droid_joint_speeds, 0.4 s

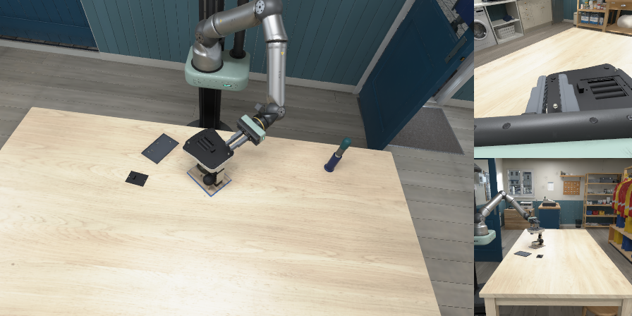R joints -56 48 -27 99 -76 61 -40, 625 161 1017, 68 -70 -19, -72 -70 1, 15. Torso joints 530. Base. Camera 1219 150 1788, -57 4 -82, -7 99 9

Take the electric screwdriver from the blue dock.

[0.00, 0.01, 0.00, -0.01, 0.00, 0.01, -0.01, 0.86, 0.000, 0.001, 0.040, 0.000]
